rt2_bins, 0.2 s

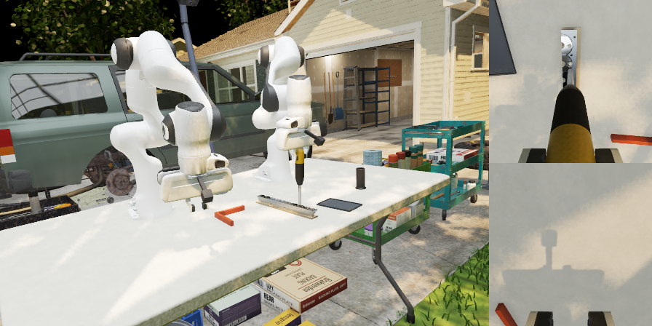R 570 -432 160, -13 4 -99, -26 -97 0, 24. L 533 25 223, -5 0 -100, -1 -100 0, 33. Camera 1389 -882 447, -78 60 -19, 62 78 -8

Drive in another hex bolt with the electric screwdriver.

0 128 128 128 128 128 128 178 135 128 129 128 129 128 255
